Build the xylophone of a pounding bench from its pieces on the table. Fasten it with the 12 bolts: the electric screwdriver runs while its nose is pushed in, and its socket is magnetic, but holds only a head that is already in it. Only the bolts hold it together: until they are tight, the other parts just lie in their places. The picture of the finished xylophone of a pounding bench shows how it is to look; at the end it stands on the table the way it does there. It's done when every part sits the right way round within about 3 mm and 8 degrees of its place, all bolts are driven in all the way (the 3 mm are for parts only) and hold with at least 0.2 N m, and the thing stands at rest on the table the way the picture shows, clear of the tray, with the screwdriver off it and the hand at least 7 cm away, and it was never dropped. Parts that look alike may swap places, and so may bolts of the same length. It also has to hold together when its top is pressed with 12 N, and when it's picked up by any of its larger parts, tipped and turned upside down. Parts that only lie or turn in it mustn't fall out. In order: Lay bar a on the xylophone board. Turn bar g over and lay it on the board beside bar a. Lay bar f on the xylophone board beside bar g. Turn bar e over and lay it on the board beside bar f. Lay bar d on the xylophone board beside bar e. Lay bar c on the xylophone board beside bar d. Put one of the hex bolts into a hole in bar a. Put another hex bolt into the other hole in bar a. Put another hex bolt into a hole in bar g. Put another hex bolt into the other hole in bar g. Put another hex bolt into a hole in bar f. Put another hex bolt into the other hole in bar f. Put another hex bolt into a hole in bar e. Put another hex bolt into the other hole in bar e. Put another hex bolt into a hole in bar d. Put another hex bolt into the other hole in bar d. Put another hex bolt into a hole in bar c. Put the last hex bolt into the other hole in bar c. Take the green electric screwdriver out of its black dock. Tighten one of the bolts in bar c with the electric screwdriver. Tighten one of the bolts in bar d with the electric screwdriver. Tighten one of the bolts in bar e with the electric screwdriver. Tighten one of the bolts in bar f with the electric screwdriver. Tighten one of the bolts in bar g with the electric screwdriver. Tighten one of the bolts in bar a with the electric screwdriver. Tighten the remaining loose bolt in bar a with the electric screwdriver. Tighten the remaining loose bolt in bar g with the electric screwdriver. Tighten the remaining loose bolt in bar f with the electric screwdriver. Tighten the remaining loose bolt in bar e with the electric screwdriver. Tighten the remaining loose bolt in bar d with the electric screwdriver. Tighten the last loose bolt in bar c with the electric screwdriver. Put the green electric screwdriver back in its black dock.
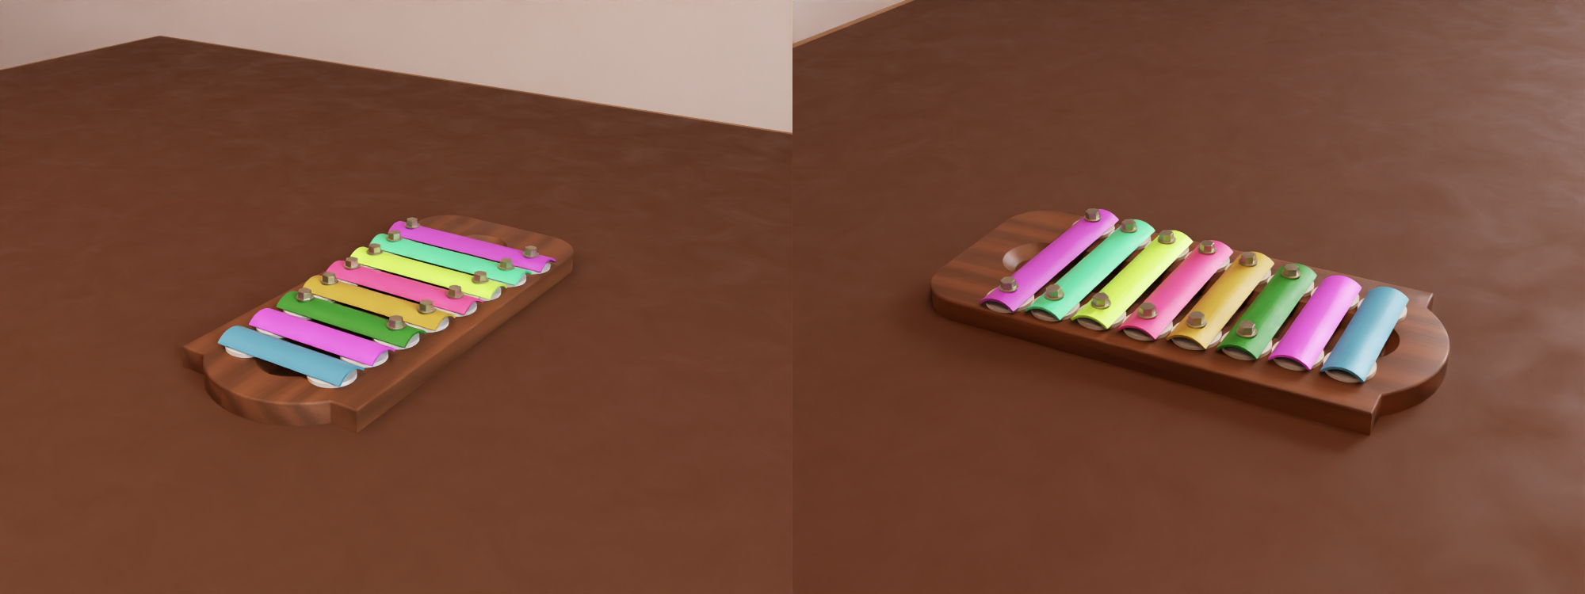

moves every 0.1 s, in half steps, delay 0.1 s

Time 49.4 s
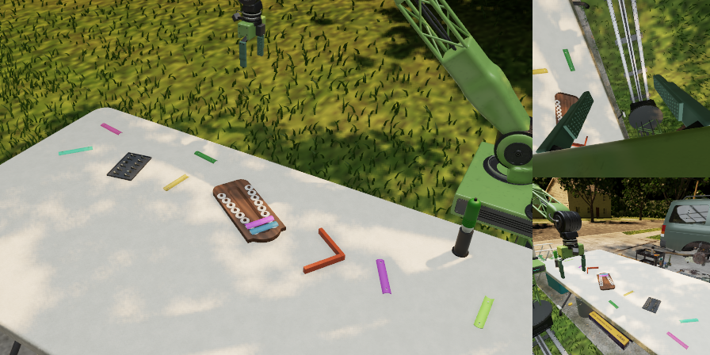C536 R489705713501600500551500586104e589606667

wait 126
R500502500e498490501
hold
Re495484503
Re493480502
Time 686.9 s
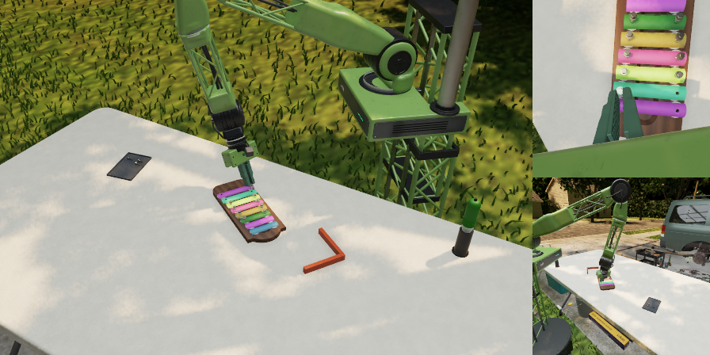C536 R488772609528590467428497430008e448601625

R500508500
R499508502
hold
R498502501
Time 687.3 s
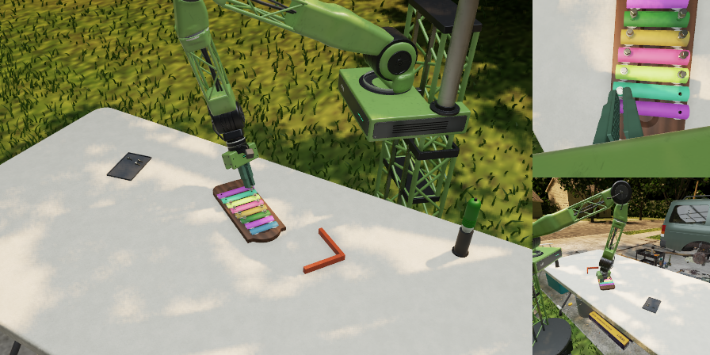C536 R488774609528590467428497430008e448603625

R498502501
hold
R499502498502500501500
R501502496
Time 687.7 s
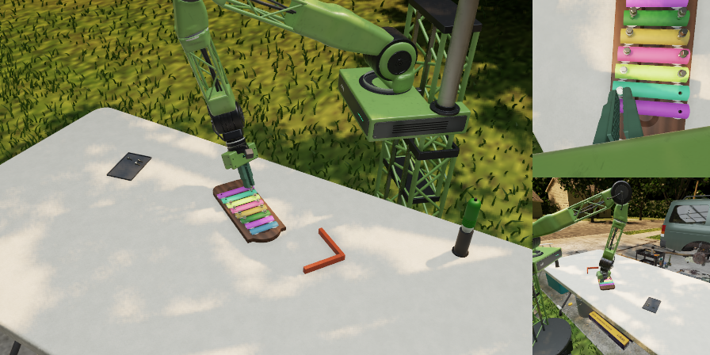C536 R488774609528590467428497430008e448603625

hold
R502502501
R503500503
hold
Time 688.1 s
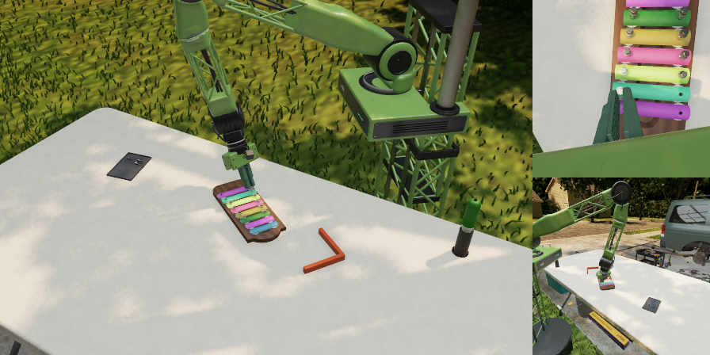C536 R488774609528591468428497430008e448603624

R499498502
hold
hold
hold
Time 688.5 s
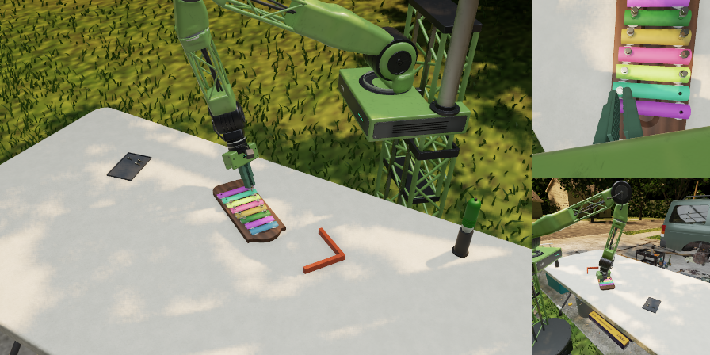C536 R488774609528591468428497430008e448603625

hold
R501502498
hold
R501504498
R500506500
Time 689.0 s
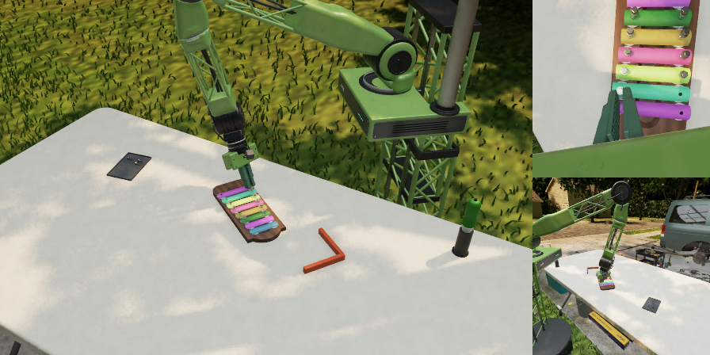C536 R488774609528591468428497430008e448603624

R500508500
R500508500
R500506500
hold
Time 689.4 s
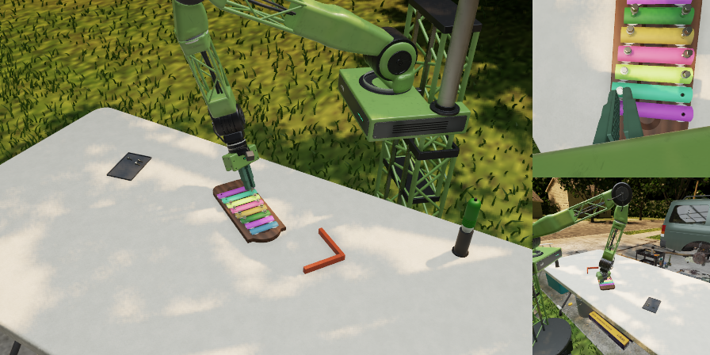C536 R488776609528591468428497430008e447605624

hold
hold
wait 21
R500500500500500500514
R500500500500500500506
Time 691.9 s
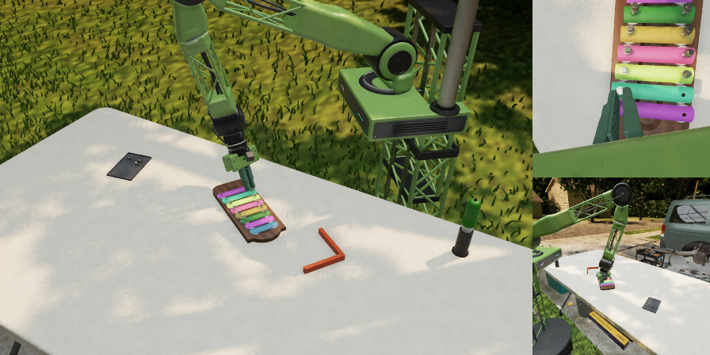C536 R488776609528590468428497430008e447605624

hold
hold
hold
hold
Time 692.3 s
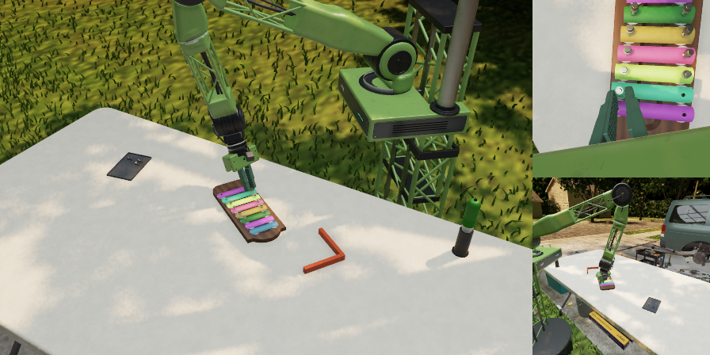C536 R488776609528590468428497430014e447605624

hold
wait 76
R497490503502502501500
R492476506504502501500
R483468510512506503500
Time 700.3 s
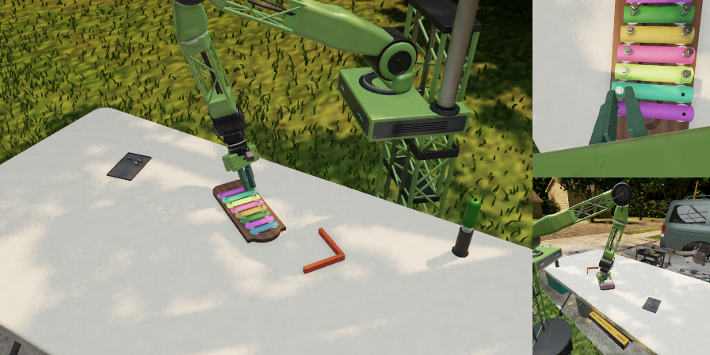C536 R488775609527591468428497431014e447604624

R472468511519512505500
R465478515525518509500
R455488521526520509500
R452494522529522508500
